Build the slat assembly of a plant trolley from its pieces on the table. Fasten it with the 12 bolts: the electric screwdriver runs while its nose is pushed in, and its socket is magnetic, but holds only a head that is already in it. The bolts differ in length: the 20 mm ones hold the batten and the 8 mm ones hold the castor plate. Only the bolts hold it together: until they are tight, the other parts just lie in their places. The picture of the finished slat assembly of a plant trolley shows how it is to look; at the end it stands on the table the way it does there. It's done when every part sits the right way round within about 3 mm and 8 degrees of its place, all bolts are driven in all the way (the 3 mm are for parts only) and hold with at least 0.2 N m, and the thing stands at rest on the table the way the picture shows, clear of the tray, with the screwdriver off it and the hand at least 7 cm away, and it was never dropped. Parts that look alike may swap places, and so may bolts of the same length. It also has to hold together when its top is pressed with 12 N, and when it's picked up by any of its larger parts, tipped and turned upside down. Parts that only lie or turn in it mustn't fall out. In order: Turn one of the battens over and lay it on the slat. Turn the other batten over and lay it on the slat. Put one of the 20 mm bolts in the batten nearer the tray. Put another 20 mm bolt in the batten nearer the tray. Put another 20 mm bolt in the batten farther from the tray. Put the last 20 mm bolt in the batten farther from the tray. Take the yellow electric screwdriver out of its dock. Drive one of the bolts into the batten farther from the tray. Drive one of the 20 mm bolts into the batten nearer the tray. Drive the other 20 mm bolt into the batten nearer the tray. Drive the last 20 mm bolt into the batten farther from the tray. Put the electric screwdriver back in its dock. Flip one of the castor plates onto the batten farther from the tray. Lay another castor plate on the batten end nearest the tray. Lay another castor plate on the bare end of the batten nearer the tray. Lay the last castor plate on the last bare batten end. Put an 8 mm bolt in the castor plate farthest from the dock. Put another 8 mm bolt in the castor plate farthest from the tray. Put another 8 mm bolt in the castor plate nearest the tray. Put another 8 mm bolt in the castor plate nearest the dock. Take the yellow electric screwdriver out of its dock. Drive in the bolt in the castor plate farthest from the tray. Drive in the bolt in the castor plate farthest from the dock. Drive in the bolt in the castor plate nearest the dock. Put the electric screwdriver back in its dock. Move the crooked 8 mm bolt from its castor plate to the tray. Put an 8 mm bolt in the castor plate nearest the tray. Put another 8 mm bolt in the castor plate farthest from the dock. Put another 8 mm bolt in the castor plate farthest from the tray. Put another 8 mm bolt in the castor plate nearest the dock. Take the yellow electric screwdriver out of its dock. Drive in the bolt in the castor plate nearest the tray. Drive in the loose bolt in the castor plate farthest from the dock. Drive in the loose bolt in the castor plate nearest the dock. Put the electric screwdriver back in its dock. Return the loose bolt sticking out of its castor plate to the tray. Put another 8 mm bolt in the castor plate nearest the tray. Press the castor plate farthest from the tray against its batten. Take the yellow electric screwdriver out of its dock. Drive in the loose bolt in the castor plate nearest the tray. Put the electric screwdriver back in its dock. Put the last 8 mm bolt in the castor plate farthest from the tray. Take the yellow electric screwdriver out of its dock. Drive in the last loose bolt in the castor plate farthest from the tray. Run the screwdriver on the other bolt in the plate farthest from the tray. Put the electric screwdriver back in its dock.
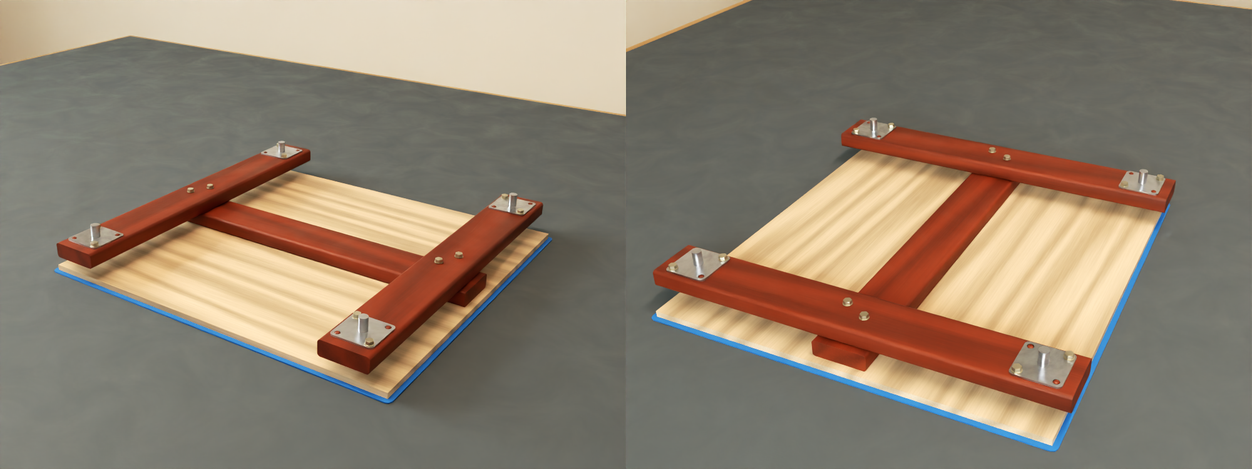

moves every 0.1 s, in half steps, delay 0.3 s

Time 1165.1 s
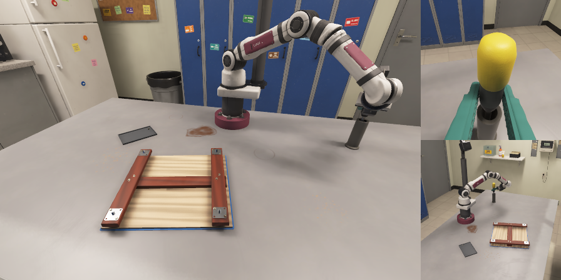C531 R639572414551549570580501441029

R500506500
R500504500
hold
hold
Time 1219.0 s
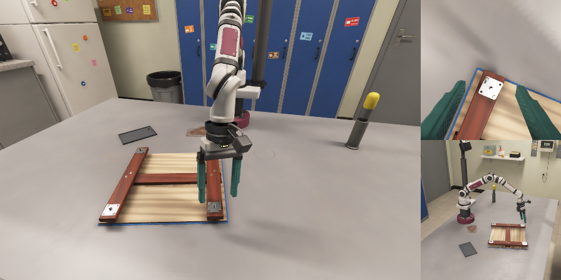C531 R503590332494598479408486464069

R504490506514444527500
R502492506516446525500
R505494508518446525500
R505496508518444527500
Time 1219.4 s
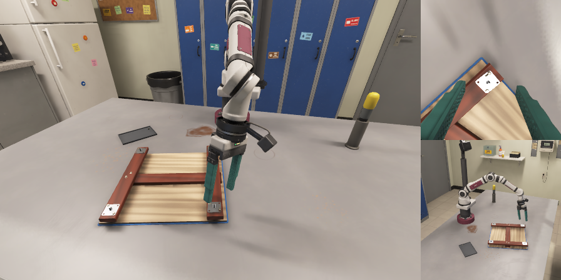C531 R504587333480597483440475424069

R504496506520444527500
R504494506522448527500
R504494506524448526500
R504494506524448526500
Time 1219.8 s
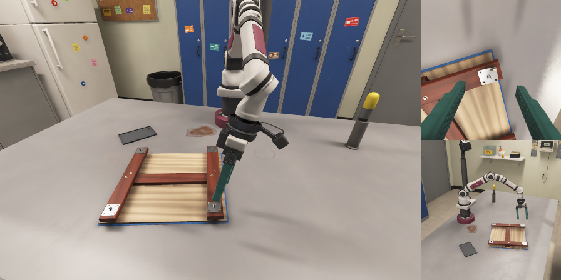C531 R504586334470594486475478406069

R502496506524448528500
R502498506526450528500
R502498506528450528500
R502498504530450528500
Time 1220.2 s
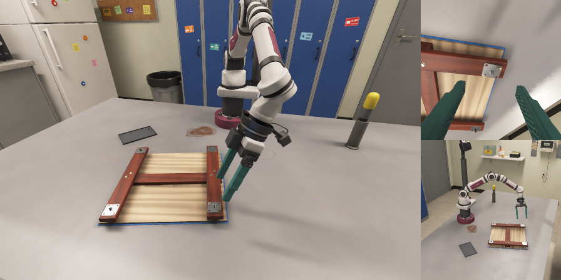C531 R505585335457589487517494402069

R502500504530452528500
R504500504530454528500
R504500506532454528500
R502502506534456530500
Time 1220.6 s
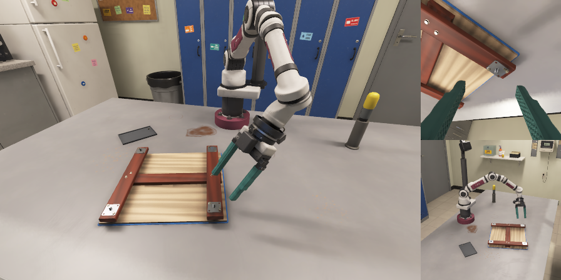C531 R506585336443581487554525419069

R502502502524468522500
hold
R500500500502498502500
hold
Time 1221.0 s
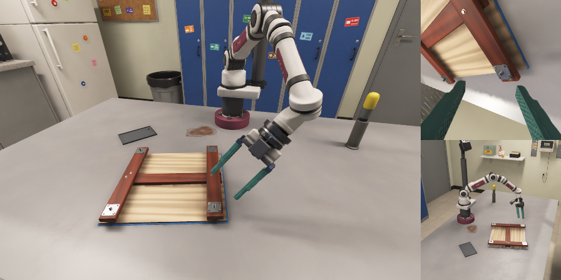C531 R506585337432572484567551447069

hold
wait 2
R502500502511488507500
R504502504525470520500
R506504504534460530500
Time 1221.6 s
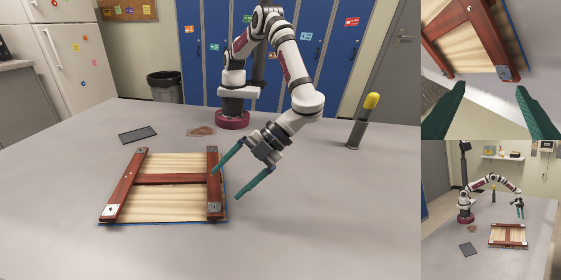C531 R506585337432571484567553448069

R504506504536458532500
R504506504538460531500
R504506502538460531500
R506504502538462533500
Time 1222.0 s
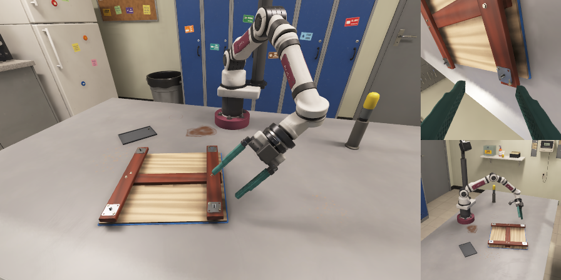C531 R507585338426565482567567470069

R504506502540464533500
R506506502540464533500
R506506502541464535500
R506508502541466535500
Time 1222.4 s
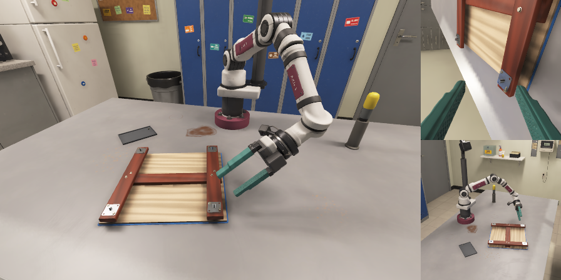C531 R508587338418551475549586515069

R508508501541468535500
R508510503541468537500
R508510503541468537500
R508512501541470537500
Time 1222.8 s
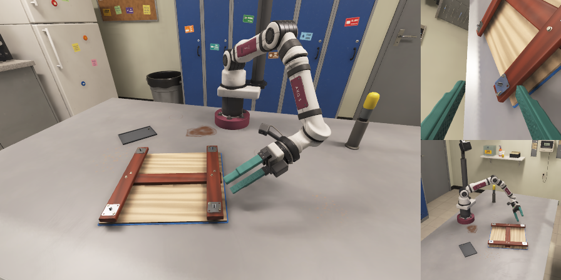C531 R510588338414539467518584551069

R506514502541472537500
R506514502541472539500
R508516501541472539500
R510518499541472539500
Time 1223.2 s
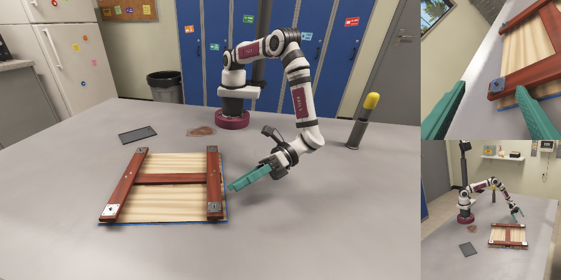C531 R512591339414527457482564575069

R510520501539474539500
R510516501532478534500
R508514499526482528500
R506510500519488521500
